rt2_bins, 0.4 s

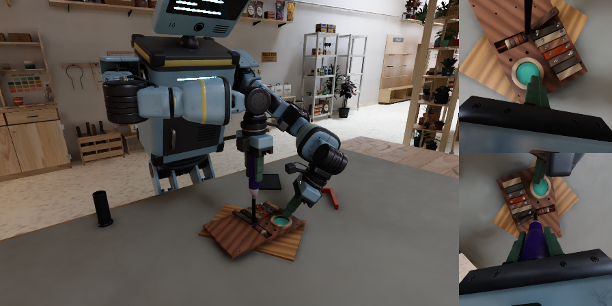R 496 -26 185, 0 0 -100, 100 -7 0, 34. L 533 73 44, -34 -41 -85, -76 64 0, 0. Base. Camera 1022 -445 472, -80 51 -31, 55 83 -3

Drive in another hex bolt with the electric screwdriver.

0 128 128 128 128 128 128 208 128 128 128 128 128 128 255 128 128 128
